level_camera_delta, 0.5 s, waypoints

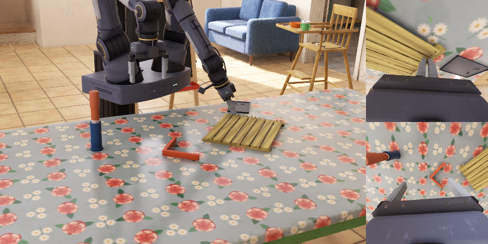R -109 424 1537, 0 100 0, 87 0 49, 110. L 226 648 1848, 43 90 4, -13 3 99, 6. Base. Camera 1446, 1 36 93, 100 -2 0

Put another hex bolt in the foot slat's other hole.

R500500500500500500501 L500504500500500500494 B500500500
